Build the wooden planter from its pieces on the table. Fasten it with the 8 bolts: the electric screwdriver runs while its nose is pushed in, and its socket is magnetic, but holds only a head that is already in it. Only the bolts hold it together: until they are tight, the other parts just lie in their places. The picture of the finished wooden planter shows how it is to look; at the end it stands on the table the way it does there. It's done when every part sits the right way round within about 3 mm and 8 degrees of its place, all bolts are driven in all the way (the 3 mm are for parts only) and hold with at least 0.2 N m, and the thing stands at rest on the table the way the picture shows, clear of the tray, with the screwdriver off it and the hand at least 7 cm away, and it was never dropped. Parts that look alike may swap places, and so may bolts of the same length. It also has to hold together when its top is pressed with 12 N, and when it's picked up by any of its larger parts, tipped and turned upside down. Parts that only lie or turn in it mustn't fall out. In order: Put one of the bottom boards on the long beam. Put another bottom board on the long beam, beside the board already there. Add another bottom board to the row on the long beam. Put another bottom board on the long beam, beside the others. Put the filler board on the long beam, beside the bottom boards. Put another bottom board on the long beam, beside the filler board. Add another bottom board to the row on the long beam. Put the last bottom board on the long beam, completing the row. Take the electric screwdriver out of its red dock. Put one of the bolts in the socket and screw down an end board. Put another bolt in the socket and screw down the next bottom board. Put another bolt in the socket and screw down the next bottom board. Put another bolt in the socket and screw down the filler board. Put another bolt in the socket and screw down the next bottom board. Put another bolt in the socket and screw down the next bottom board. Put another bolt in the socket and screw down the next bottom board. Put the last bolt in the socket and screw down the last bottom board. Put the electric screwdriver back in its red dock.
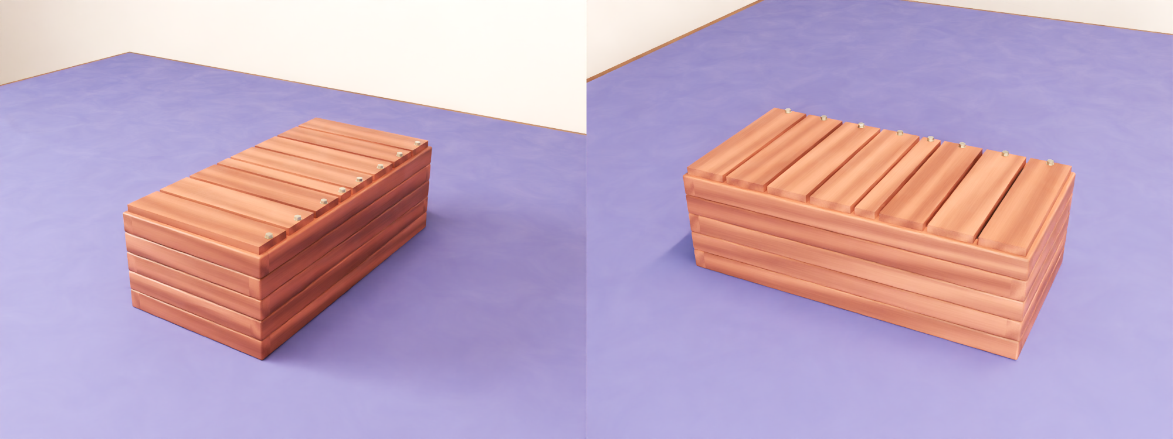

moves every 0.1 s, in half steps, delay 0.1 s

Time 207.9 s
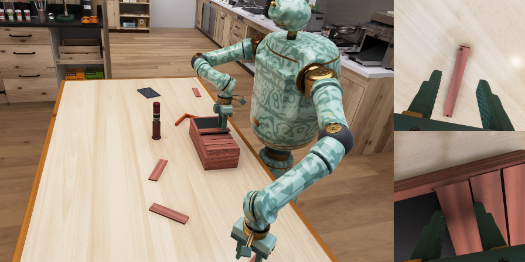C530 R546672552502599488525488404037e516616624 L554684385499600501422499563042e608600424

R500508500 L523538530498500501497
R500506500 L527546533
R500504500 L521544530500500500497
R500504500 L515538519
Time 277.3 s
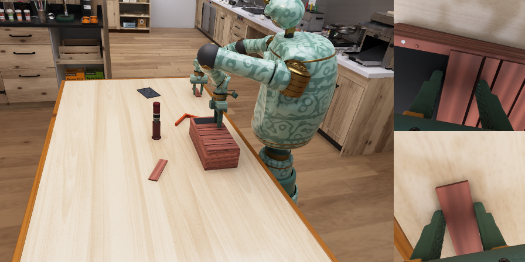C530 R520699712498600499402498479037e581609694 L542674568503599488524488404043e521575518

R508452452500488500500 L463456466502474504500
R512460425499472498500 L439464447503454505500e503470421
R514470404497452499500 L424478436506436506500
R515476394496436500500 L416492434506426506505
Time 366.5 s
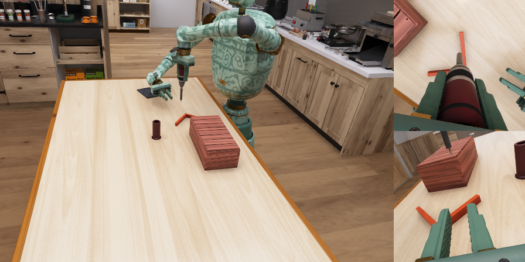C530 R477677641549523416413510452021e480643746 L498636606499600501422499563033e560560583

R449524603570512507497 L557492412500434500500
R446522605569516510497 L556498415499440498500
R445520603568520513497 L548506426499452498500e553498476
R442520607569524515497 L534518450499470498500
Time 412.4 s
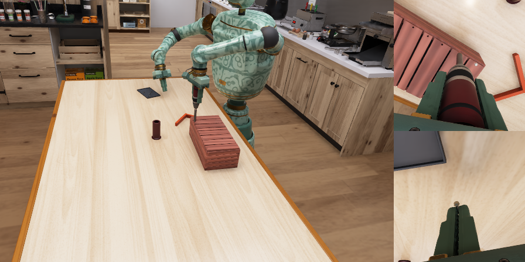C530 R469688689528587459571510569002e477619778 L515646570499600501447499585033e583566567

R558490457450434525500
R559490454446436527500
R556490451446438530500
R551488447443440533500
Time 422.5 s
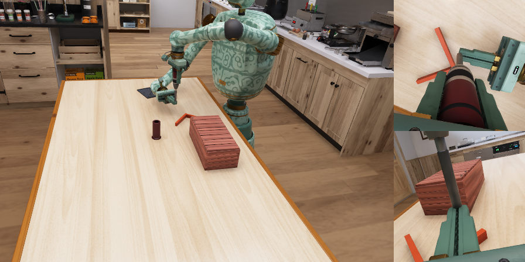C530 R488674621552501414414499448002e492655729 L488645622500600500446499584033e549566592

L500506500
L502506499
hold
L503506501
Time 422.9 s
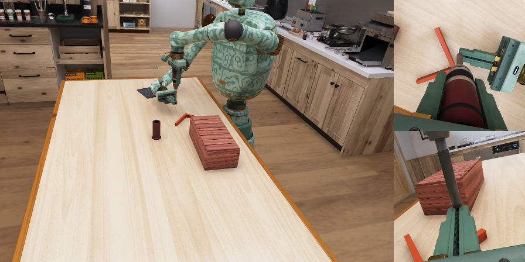C530 R488674621551501414414499449003e492655729 L488645621500600501446499584033e549566591

hold
hold
L501504502
L501506502
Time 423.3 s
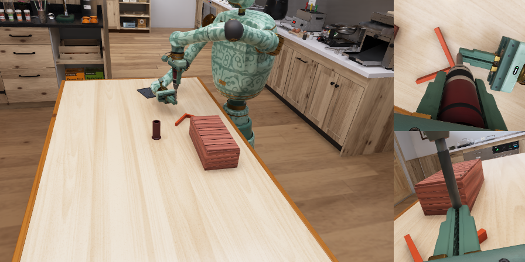C530 R488674621551501414414499449003e492655729 L488645621499600501446499584033e549566591

L501504502
L503500501
L503498501
hold
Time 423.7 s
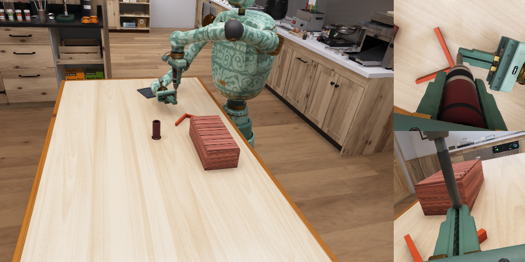C530 R488674621551501414414499449003e492655729 L488645622499600501446499584033e549566591

hold
hold
hold
hold
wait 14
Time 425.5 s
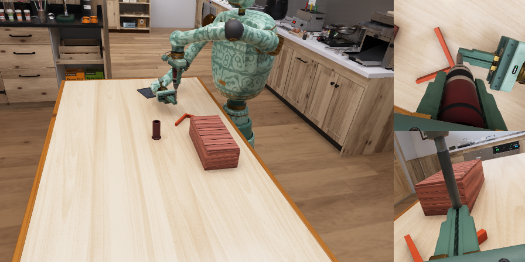C530 R488673621552501414414499448002e492655729 L488644622499600501446499584033e549566591

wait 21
R501496502499500498516
hold
hold
hold
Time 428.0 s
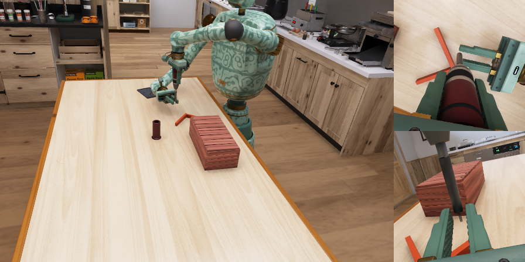C530 R488673621552500414414499448018e492655729 L488645622499600501447499584033e549566591

L500494500
L500488500
R500500504 L502480499
R491502521 L503466494
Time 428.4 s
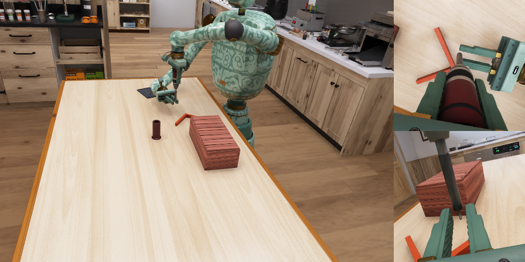C530 R488673621552500414414499448018e492655729 L488644621499600501447499585033e549566591

R483502544504502498500 L509458484500496500500
R483506564524502485500 L523462458500482500500
R487510573544502467503 L534476433500464500500
R492512568558506457500 L542486413500444500500
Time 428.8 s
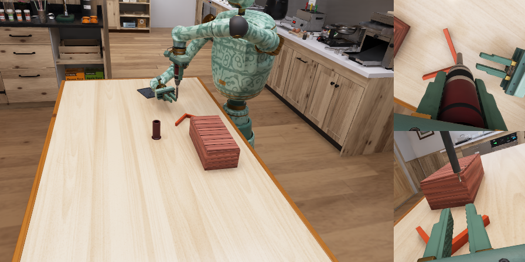C530 R485674631551506414414512450018e491654737 L491637615499600501439499579033e553562589

R496514559566510450497 L545492407500432500500
R497514554570516448500 L545494407499428498500e558490459
R496512555570520448497e477462554 L544492410499426498500
R495512557568526449500 L546494409500426500500
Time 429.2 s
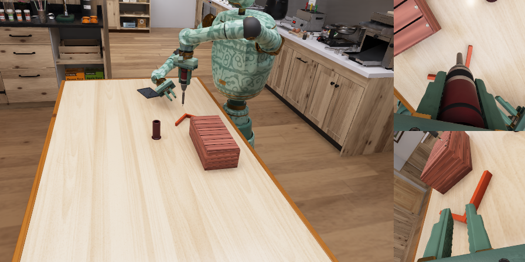C530 R484677644549529418424561477015e485647752 L500636595499600501409499540033e565560579

R494514556567530452500 L545498407500428500500
R490510553565534453500 L544492405500428500500
R488512554565538453500 L545494407499428498500e549498480
R482510555565542456500 L544498414499440498500
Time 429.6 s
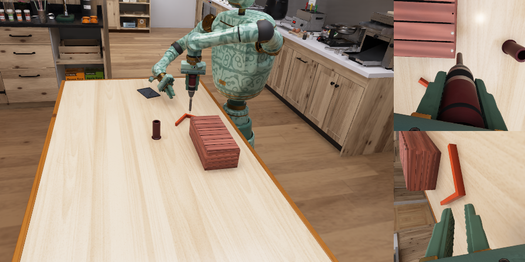C530 R482680655544550426452583528015e480638763 L510635576498600500401498487033e578561571

R477510554564546458497 L537504425499458498500
R473510551563552461500 L525516450500478500500
R472510549560554463500 L514526476
R470510550557558467500 L505518493
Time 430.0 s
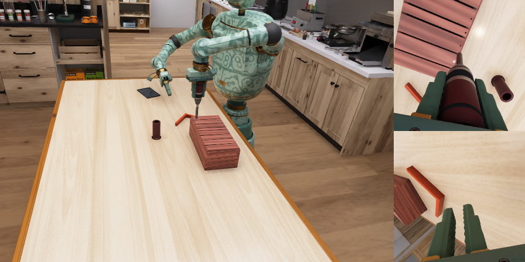C530 R476683666538569439495568573012e476629769 L517638563499600500408499461033e585562568

R470508549556562469500
R467510548555566472500
R464508547553568476503
R461508546550570479500
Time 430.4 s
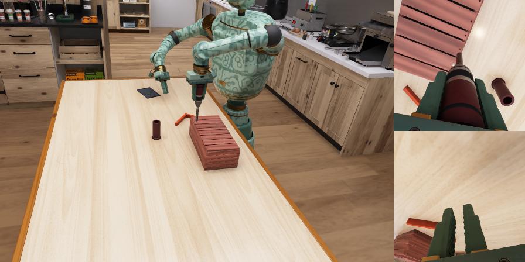C530 R469686677530583454544531584012e474623771 L517640562499600500408499462033e585564567

R460508544548572483497
R459508543546574489497
R461506542543574490500
R466504534534564495497
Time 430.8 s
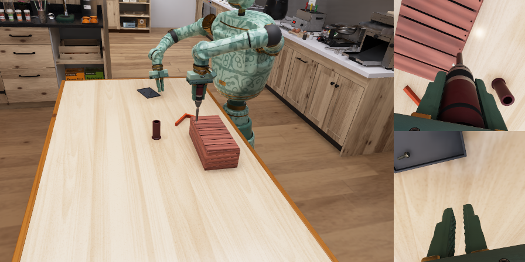C530 R460687687520593471584499554012e473620771 L517640562499600500408499462033e585564567

R473504526526550497500
R479504520521542500500
R479502520519540501500
R480502522517540502500
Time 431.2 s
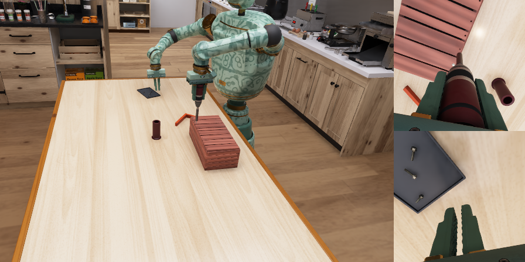C530 R455688693513598482598490518008e472620770 L517640562499600500408499462033e585564567

R478502523515540503500
R477502521516540505500
R477504524518540504500
R465512535517544507500
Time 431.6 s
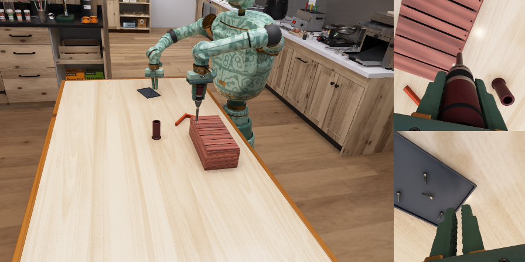C530 R450689697507599491599492487008e471620769 L517640562499600500408499462033e585564567

R452522546515544508500
R463530536510530506500
R483534519
R496522505
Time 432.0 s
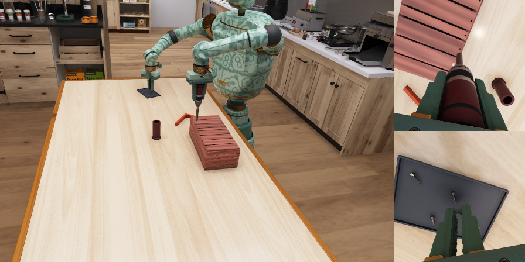C530 R442694705502600499593498462008e471621769 L517640562499600500408499462033e585564567

hold
hold
R501500502
hold
hold
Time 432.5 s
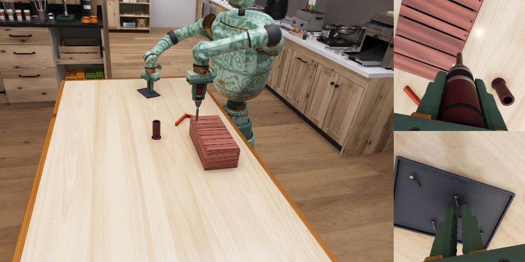C530 R442696705502600499593498462008e472622768 L517640562499600500408499462033e585564567

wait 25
R502504504 L504498498
R502510508500502500500 L505502493
R502514508 L505504493
R502514504 L503506496
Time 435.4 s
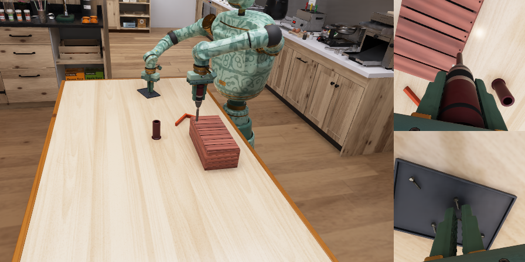C530 R442698706502600499592498462008e472623769 L517640561499600500408499462033e586564567

R500510500 L502506499
L501506502
L501506502
L501506502
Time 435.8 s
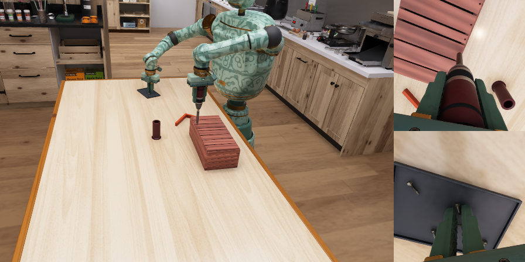C530 R442700706502600499592498462008e473623768 L517642561499600500408499462033e586565567

L500504500
L500502500
L501500502
hold
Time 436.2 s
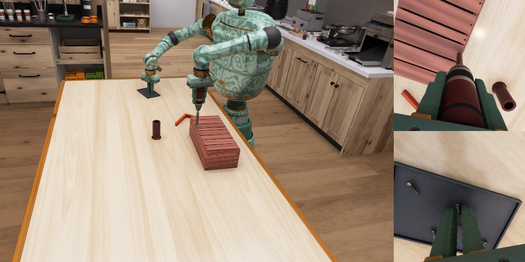C530 R442700706502600499592498462008e473623768 L517643561499600500408499462033e585566566

hold
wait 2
R501498502500500500497
hold
hold
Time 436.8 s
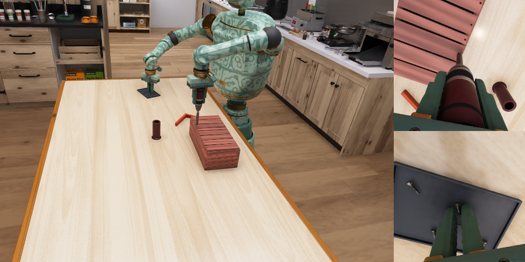C530 R442700707502600499592498462002e473623769 L517644561499600500408499462033e585566566

hold
hold
hold
hold
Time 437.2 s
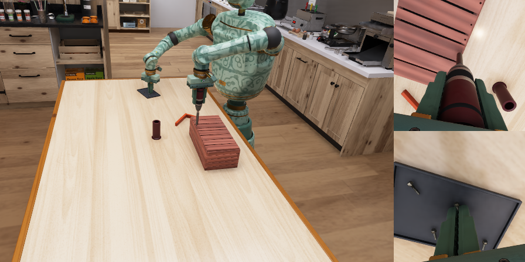C530 R442700707502600499592498462002e473623769 L517644561499600500408499462033e585566566

hold
hold
hold
hold
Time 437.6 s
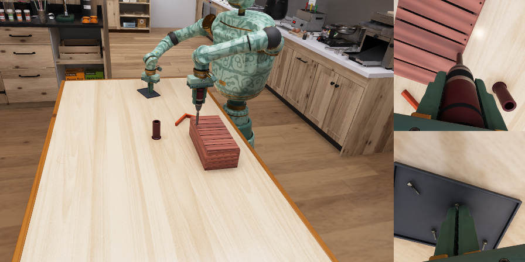C530 R442700707502600499592498462002e473623769 L517644561499600500408499462033e585566566

hold
hold
hold
hold
